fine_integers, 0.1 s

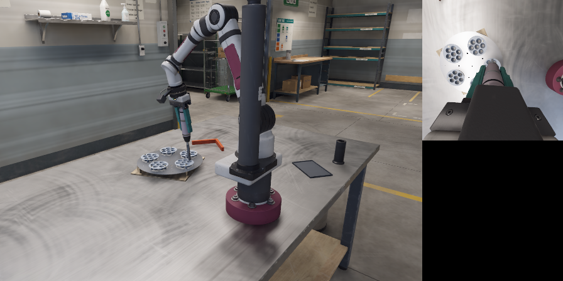R 361 -78 177, -4 -21 -98, -100 9 2, 32. Camera -425 704 510, 61 -72 -33, -77 -64 -1
36114,-7834,17738,19981,-21904,1944,3239

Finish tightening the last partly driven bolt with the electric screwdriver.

36377,-6769,17522,19631,-21505,2360,0
